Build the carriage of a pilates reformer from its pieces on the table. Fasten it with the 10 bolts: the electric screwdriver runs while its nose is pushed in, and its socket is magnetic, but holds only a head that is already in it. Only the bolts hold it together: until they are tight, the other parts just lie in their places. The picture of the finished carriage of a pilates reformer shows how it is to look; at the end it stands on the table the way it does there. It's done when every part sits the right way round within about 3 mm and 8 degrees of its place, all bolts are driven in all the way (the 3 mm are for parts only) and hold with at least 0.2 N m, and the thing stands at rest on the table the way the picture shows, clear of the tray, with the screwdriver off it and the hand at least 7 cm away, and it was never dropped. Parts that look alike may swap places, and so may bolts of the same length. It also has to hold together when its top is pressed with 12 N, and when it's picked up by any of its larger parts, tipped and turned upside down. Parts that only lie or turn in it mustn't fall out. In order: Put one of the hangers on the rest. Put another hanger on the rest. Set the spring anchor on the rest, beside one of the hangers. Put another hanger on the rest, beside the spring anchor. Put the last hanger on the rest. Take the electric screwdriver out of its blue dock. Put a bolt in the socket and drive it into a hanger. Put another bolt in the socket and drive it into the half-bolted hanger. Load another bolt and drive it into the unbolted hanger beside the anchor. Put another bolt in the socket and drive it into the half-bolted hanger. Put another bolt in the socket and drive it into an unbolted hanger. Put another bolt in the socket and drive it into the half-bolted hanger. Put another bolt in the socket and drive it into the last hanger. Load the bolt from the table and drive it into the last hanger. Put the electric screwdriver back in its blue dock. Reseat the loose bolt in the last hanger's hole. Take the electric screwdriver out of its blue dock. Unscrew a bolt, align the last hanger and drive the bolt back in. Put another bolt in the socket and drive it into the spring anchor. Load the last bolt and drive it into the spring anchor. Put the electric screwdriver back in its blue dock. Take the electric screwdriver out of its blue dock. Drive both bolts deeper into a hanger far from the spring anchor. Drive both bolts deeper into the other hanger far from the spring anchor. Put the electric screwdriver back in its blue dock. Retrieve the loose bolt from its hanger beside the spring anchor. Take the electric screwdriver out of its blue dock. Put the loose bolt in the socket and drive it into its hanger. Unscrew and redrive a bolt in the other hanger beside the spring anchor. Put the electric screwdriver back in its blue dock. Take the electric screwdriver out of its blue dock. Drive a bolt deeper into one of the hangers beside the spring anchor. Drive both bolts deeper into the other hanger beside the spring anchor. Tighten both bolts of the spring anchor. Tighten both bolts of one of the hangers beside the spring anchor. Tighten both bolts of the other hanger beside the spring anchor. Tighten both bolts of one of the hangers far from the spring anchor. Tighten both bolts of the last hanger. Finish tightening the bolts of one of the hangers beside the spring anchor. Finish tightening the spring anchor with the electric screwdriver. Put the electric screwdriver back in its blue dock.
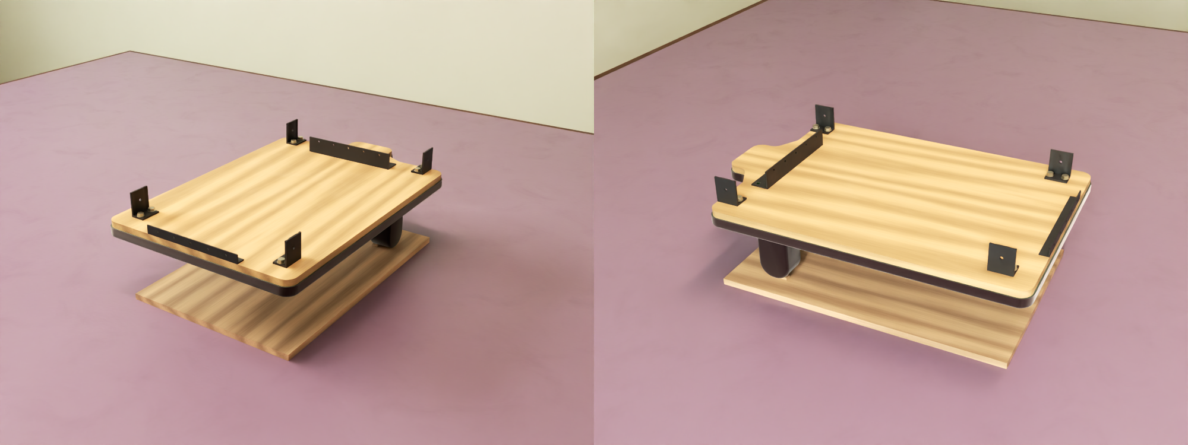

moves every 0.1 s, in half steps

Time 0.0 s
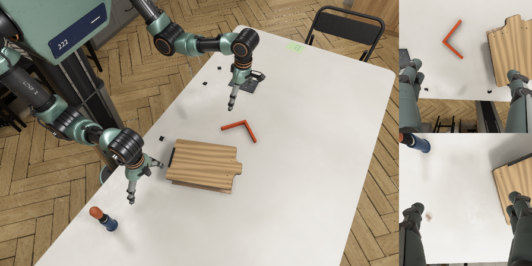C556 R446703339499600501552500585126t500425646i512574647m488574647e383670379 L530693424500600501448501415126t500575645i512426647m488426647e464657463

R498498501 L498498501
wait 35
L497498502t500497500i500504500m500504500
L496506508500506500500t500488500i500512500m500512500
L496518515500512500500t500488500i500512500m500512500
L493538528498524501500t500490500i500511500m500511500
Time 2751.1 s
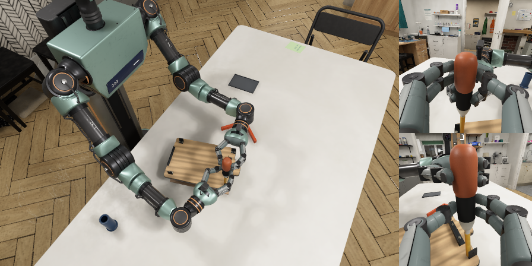C556 R514723357566501575575499434023t500481645i512520646m488520646e415711364 L515711359465501407407500535027t500522645i512478646m488478646e475709465

R497486502 L497490502
L496492505
R497492502
hold
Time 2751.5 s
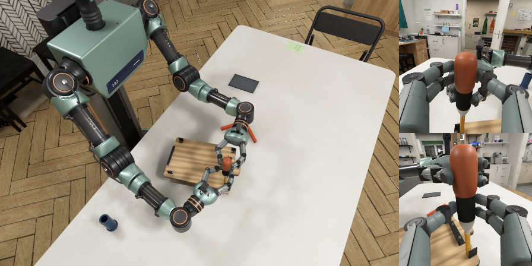C556 R514722357566501575575499434023t500481645i512520646m488520646e414711364 L515710359465501406406500535027t500522645i512478646m488478646e475710465

Lm500526489
hold
hold
hold
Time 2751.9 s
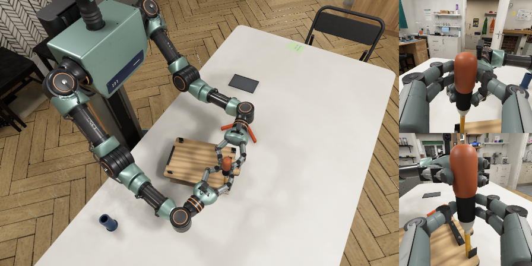C556 R514722357566501575575499434023t500481645i512520646m488520646e414711364 L515710359465501406406500535027t500522645i512478646m488478646e475710465

hold
hold
R498500501 L500502503
R498504501 L500506503
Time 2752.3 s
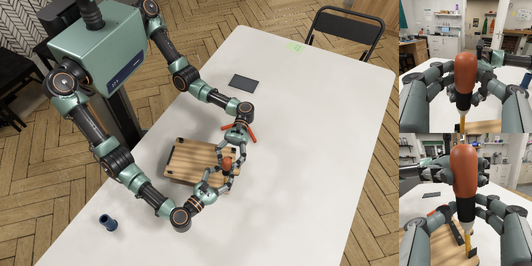C556 R514722357566501575575499434023t500481645i512520646m488520646e415711364 L515710359465501407406500535027t500522645i512478646m488478646e475709465

R497508502 L500510503
R497508502 L500512503
L500508503
R497500502 L501502504
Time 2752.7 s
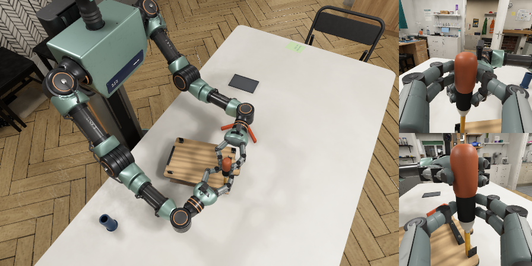C556 R514723357566501575575499434023t500481645i512520646m488520646e415711364 L515711359464500407407500536027t500522645i512478646m488478646e476709465

R497494502 L501498504
R497490502 L500494503
R497490502 L500492503
R497488502 L498492504
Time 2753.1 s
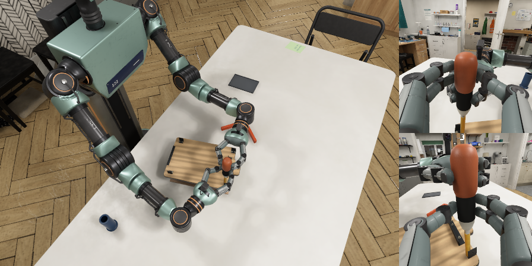C556 R514723357566501575575499434023t500481645i512521646m488520646e415711364 L516711359464501407407499536027t500522645i512478646m488478646e475709465

L498492504
hold
hold
R497494502
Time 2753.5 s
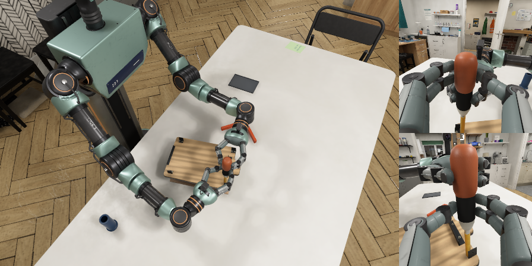C556 R514722357566501575575499434023t500481645i512520646m488520646e414711364 L515710359464501407407499535027t500522645i512478646m488478646e475709465

Rt500530484
R498494501500498500500t500521491i500482493m500482493 L498496504500498500500
R498494501500492500500t500505499i500496499m500495499 L495496504500492500500
R498494501500488500500t500499500i500501500m500501500 L495496504500488500500
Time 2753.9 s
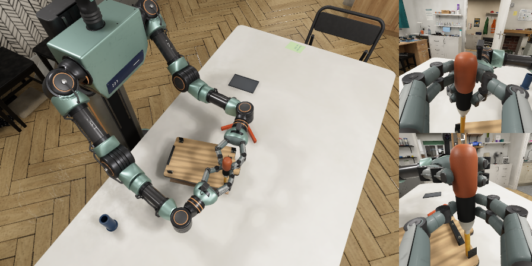C556 R514722357565501576576500435024t500480645i512521646m488520646e416710364 L515710359467501406406499533027t500522645i512478646m488478646e474711465

R497492502500490500500t500498500i500502500m500502500 L495494504
Rt500498499i500504500m500504500
R498494504t500495500i500505500m500505500
R498496504t500491500i500507500m500507500 L498494504
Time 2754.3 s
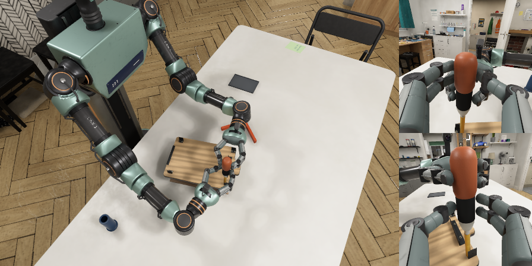C556 R514721356561501579579500439031t500476645i512525646m488524646e419706362 L515710359470501405405499530027t500522645i512478646m488478646e471713466

R498496504 L500494503
R498494504t500495500 L500492503
hold
R497494502 L498490504
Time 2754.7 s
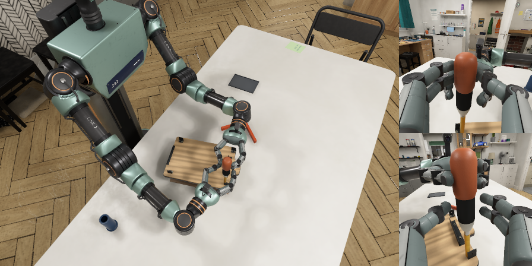C556 R514721356561501579579500439044t500469645i512530646m488530646e419706362 L515709359470501405405499530027t500522645i512478646m488478646e471713466

R497492502 L498488504
L498486504
R496492505500504500500 L500490503499504498500
R498492504500508500500 L500492503499508498500
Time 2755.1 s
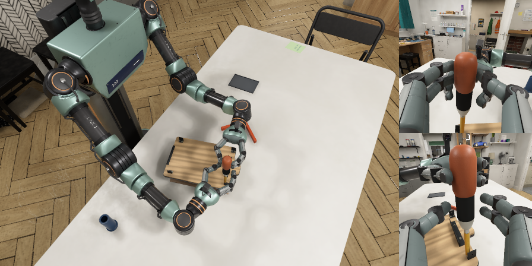C556 R514720356562501579579500438044t500469645i512530646m488530646e418707362 L515708359469501405405500531027t500522645i512478646m488478646e472712465

R498492504500510500500 L500492503500508500500
R498490504500508500500 L500490503500508500500
hold
R497494502
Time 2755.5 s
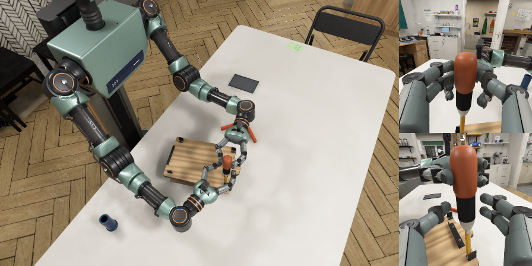C556 R514719356566501575575500434044t500469645i512530646m488530646e414711364 L516707359464501407407500536027t500522645i512478646m488478646e475709465

hold
hold
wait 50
R500498503
R504498502499500498500 L504498502
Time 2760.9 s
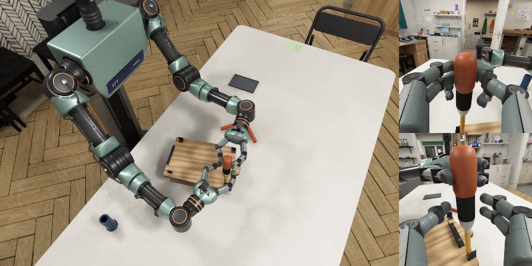C556 R514719356566501575575500434044t500469645i512530646m488530646e414711364 L516707359464501407407500536027t500522645i512478646m488478646e475709465

R510498503 L511500502
R513498500 L513500500
R510500500499502498500 L510500500
hold
